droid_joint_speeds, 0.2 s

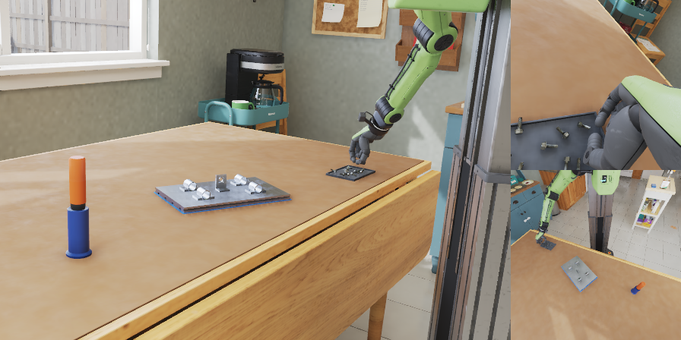R joints -36 46 49 -3 104, 103 -642 18, 12 8 -99, 34 -94 -4, 4, tips 18 33 106, 18 61 108, 7 43 74, -10 40 66. Torso joints 870. Base. Camera 285 1240 466, 7 -97 -25, -99 -9 5

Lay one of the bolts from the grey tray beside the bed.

[0.01, -0.01, 0.00, -0.01, 0.00, 0.96, 0.000, 0.000, 0.000, 0.000, 0.000, 0.000, 0.000, 0.000, 0.000, 0.000, 0.000, 0.000, 0.000, 0.000, 0.000, 0.00]
